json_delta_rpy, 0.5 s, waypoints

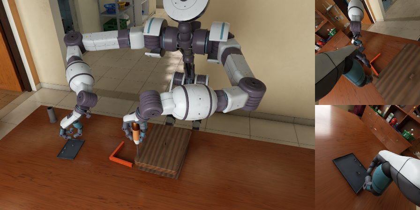R 643 -514 30, 0 0 -100, 52 -85 0, 0, tips 24 43 134, 27 73 136, 9 54 92. L 734 -89 210, 4 4 -100, 35 94 5, 25, tips 22 -34 153, 34 -79 154, 9 -79 154. Base. Camera 1537 259 971, -79 -24 -56, -28 96 -2

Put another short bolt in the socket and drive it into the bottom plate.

{"right": {"position": {"x": 0.5, "y": -0.1, "z": -0.5}, "thumb": {"thumb_x": 0.1, "thumb_y": 0.0, "thumb_z": 0.0}, "index": {"index_x": 0.0, "index_y": -0.7, "index_z": -0.5}, "middle": {"middle_x": -0.1, "middle_y": 0.1, "middle_z": 0.2}}, "left": {"position": {"x": 0.9, "y": -0.4, "z": 1.0}, "rotation": {"roll": 0.0, "pitch": 0.0, "yaw": -0.1}, "grip": 0.08, "thumb": {"thumb_x": 0.1, "thumb_y": -25.5, "thumb_z": -8.0}, "index": {"index_x": -2.2, "index_y": 12.0, "index_z": -3.8}, "middle": {"middle_x": -0.3, "middle_y": 8.5, "middle_z": -2.9}}}
